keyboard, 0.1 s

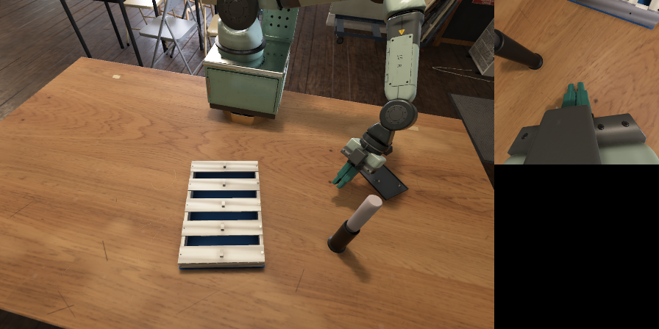R 283 574 392, -42 86 -29, -57 0 82, 6. Camera 651, 3 79 62, 100 -4 0

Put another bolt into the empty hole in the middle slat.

> a22 r4 s3 i1 e1 l2 x6
